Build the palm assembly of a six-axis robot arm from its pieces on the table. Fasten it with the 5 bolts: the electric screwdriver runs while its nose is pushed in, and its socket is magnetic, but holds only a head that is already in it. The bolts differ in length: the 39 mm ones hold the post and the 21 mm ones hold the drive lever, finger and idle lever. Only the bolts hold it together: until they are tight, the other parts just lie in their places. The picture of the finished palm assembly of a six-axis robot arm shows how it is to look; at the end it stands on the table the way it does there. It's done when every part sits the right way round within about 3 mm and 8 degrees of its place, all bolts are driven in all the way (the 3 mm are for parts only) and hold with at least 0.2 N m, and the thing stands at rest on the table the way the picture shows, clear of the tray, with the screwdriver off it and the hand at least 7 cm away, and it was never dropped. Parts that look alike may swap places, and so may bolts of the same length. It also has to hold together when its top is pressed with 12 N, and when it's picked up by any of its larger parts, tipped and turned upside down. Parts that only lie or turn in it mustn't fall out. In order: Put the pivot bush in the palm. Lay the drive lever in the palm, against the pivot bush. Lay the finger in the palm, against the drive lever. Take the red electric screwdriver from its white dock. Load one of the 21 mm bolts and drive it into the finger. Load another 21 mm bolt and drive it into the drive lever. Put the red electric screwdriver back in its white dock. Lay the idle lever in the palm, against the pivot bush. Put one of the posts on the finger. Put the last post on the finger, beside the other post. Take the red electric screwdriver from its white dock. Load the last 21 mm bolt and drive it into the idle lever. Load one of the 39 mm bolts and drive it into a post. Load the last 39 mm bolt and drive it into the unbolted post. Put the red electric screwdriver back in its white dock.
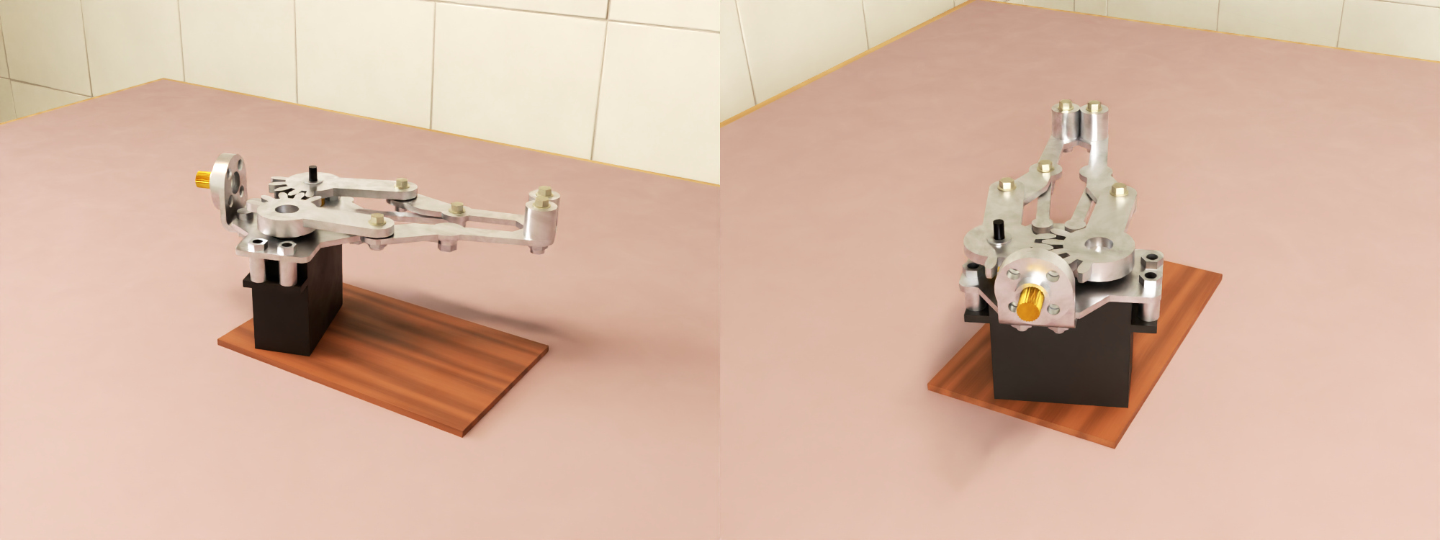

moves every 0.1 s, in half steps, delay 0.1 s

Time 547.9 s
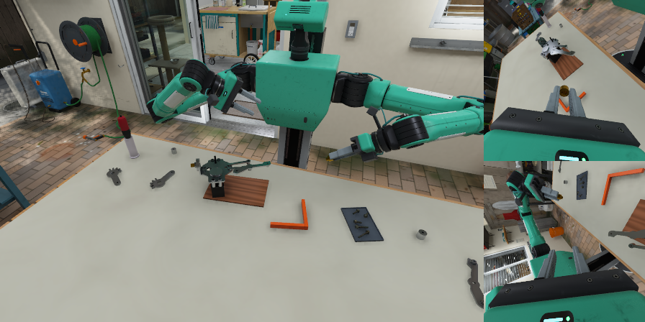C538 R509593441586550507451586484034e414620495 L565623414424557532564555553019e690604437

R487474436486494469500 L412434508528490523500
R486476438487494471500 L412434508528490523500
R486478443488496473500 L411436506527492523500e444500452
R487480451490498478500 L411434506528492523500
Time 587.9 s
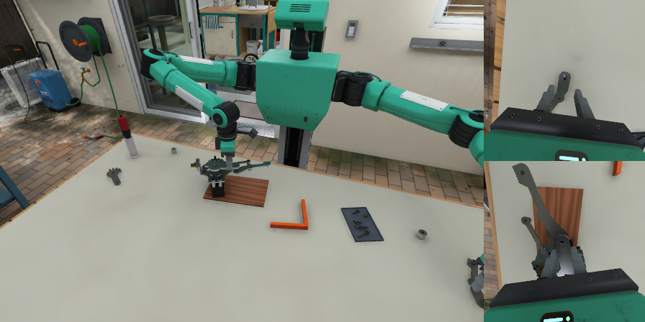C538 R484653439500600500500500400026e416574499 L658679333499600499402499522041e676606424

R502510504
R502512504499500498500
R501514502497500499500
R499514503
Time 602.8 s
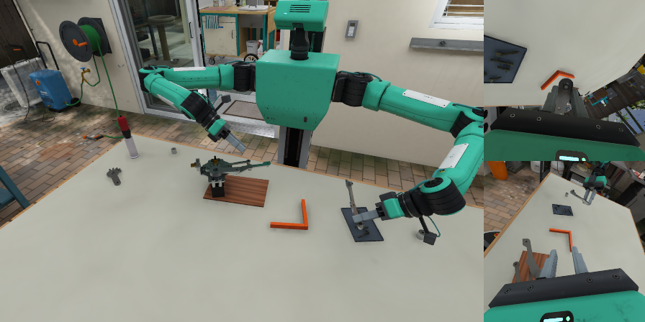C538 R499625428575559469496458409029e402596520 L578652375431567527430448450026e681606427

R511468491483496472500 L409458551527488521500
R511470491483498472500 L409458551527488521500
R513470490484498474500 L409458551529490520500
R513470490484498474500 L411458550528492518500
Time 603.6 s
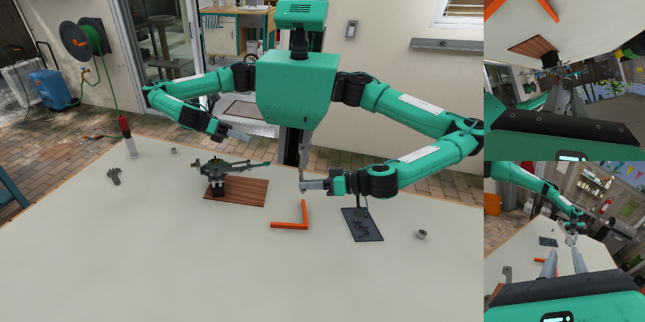C538 R504613424591519464480443420029e402614520 L539635396412531535454458422026e670611419

R507478495489500481500 L414460548530494519500
R507482497492500486500 L418460547530496518500
R504488498493500490500 L426464541524498516500
R503492501495500493500 L439470535519500513500
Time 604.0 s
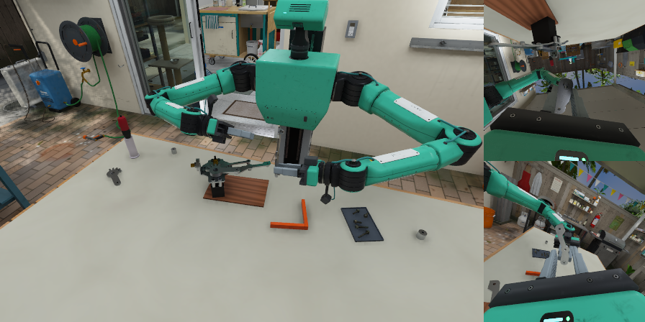C538 R505608422593504463472441425029e404622519 L520627406408512537461471412026e660617414

L457478526516500511500
L475484518510500507500
R503498501 L491492508
hold
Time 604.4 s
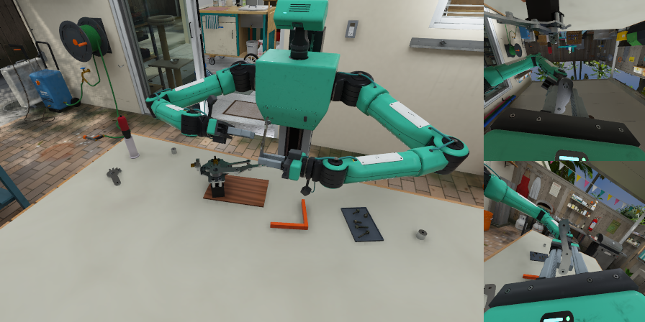C538 R505607422593500463470440426029e404624519 L510622412407501537463479409026e652622411

hold
hold
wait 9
R506498499
R514498496
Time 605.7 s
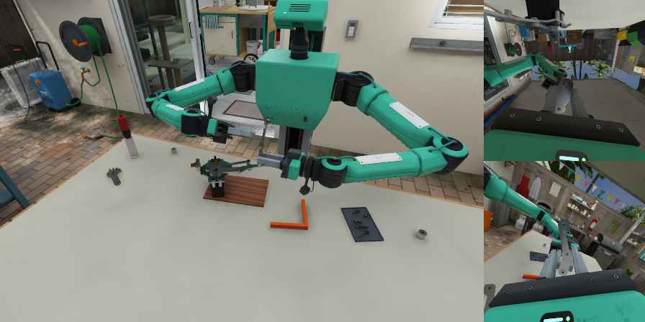C538 R505607422593500463470440426029e404624519 L510622412407500537463478409026e652622411

R525498491
R530498489502500499500
R532496488
R530496489
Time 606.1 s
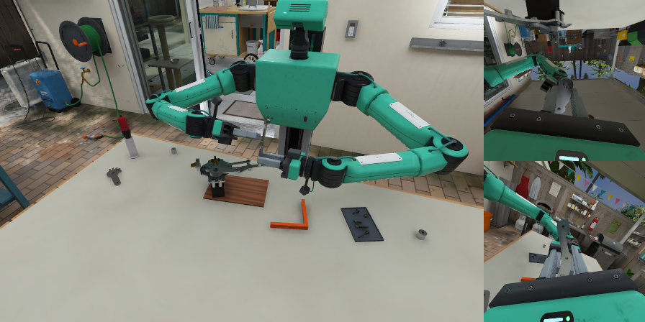C538 R510607419593500463470441425029e405624515 L510622412407500537463478409026e652622411

R522498495
R513498499
R506498499
R503498501
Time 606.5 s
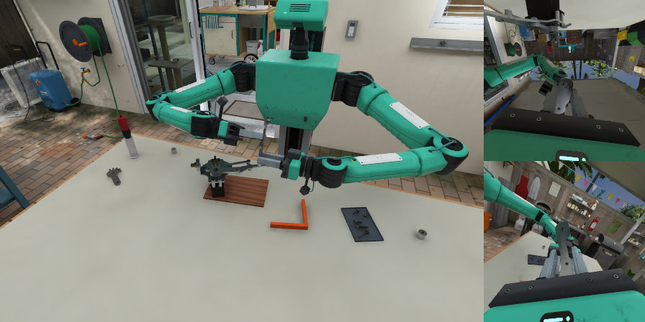C538 R514607418593500463470441425029e407623511 L510622412407500537463478409026e652622411

hold
R501498502500500500478
hold
hold
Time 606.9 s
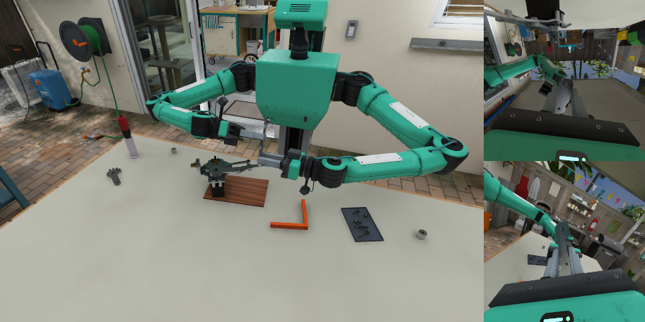C538 R514607418593500463470441425015e407623510 L510622412407500537464479409026e652622411

hold
hold
hold
hold
L501498502500500500500
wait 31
L502498504500500500514
L502498504500500500513
hold
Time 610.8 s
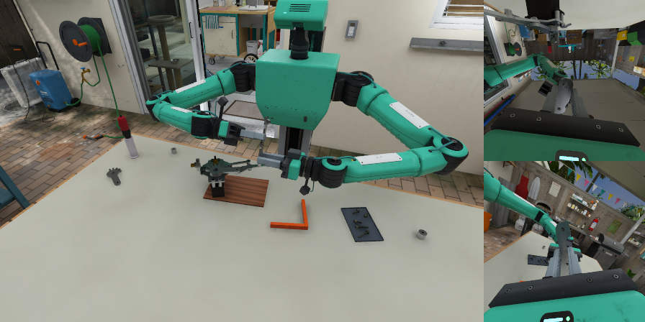C538 R514607418593500463470441425014e407623510 L510622412407500537463479409037e652622411

hold
L503498501
L508498499
L515498495
R502498504 L523498492
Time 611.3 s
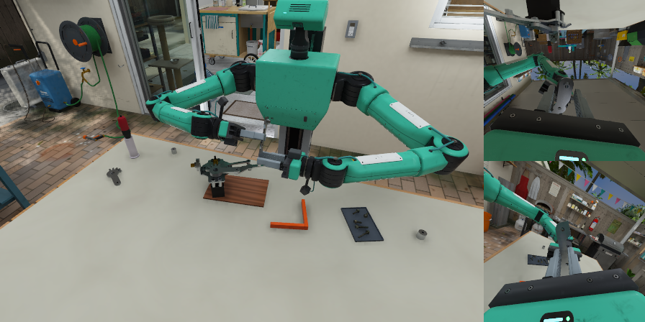C538 R514607418593500463470441425014e407623510 L511622412407500537464479409039e653622411

L535498489
L545498487499500498500
R502500504501500502500 L553498487497500493500
R501506508503500507500 L561500489495500489500
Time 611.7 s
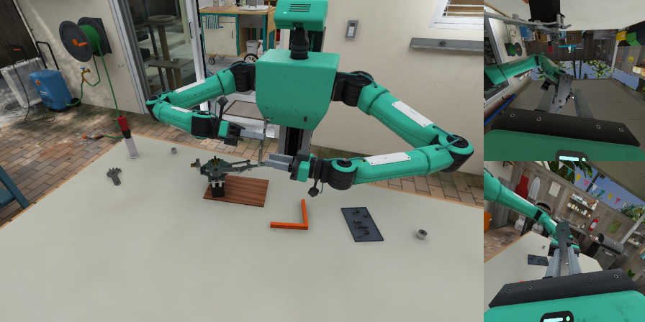C538 R514607418593500463470441425014e407623510 L517622409407501537463479409039e658621414

R500514515506500515500 L568500490494500487500
R501522522511500521500 L571502493493500484500
R501530528514500527500 L576500493491500480500
R499536533517500534500 L578504494490500476500
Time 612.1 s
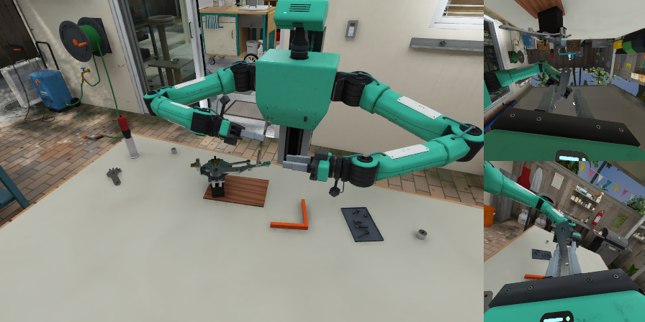C538 R514610420592510463476442422014e405616512 L531622407408511537462479410039e670614419

R499540538519502538500 L579504496490500476500
R497542538519502539500 L579504496491500475500
R497542538519502539500 L580504498491502475500
R496540537521502539500 L579504496490502476500
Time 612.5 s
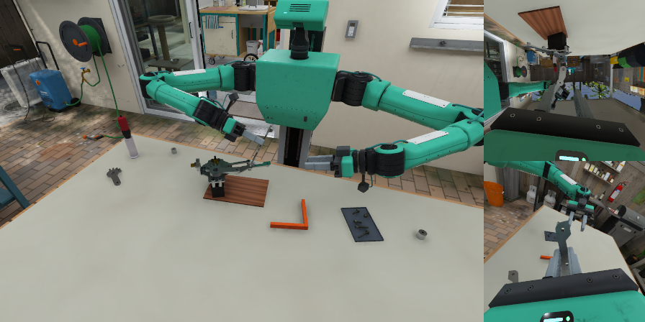C538 R514619427586538465489448415014e404598515 L548623405411529535459480411039e681606427

R495540539519502539500 L581504495490500476500
R495540539519502538500 L581506495491500475500
R495540539519502538500 L581506495491500475500
R493540538519504539500 L580504493490500476500
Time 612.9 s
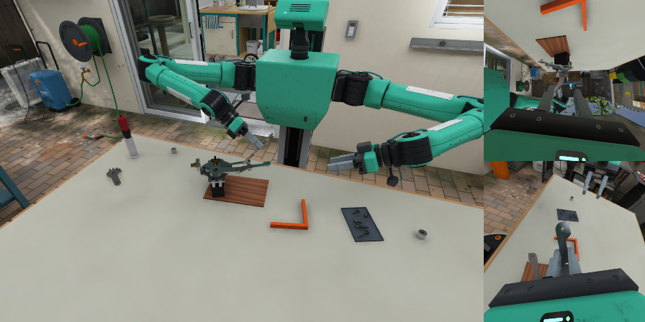C538 R513628435571565472500459409014e407581514 L565625404418547532455481413039e689602436

R491540539519504539500 L578502494490502476500
R492540541517504538500 L574502494490502478500
R492542541517502538500 L564502496493500479500
R492544541518504540500 L551500497495500483500
